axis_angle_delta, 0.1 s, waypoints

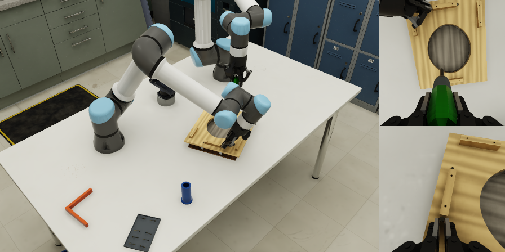R 516 -83 74, -40 -28 -87, -57 82 0, 6. L 415 89 274, 0 -1 -100, -97 -26 0, 30. Camera 1286 -1002 1202, -56 51 -65, 69 72 -3

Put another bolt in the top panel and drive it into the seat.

right position: 0.0 0.1 0.0; rotation: -0.76 0.55 0.34 0.1; gripper: 1.1
left position: -0.1 0.0 0.1; rotation: 0.37 -0.76 0.54 0.6; gripper: 1.8
